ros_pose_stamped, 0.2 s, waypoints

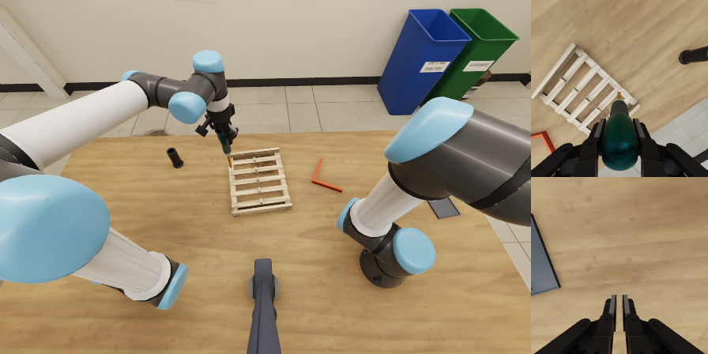R 384 -558 85, -8 2 -100, 12 99 1, 8. L 470 126 237, 0 0 -100, 64 77 0, 37. Camera -91 -2 850, 53 -2 -85, -3 -100 0
right_pose: {position: {x: 0.3840, y: -0.5583, z: 0.0847}, orientation: {x: -0.061, y: -0.997, z: -0.008, w: 0.042}}
right_gripper: {position: 0.0079}
left_pose: {position: {x: 0.4704, y: 0.1259, z: 0.2373}, orientation: {x: -0.340, y: -0.941, z: -0.001, w: 0.000}}
left_gripper: {position: 0.0365}

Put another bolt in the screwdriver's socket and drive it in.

right_pose: {position: {x: 0.3793, y: -0.6099, z: 0.0856}, orientation: {x: -0.013, y: -0.999, z: 0.001, w: -0.032}}
right_gripper: {position: 0.0089}
left_pose: {position: {x: 0.4703, y: 0.1260, z: 0.2313}, orientation: {x: -0.339, y: -0.941, z: -0.003, w: 0.001}}
left_gripper: {position: 0.0273}
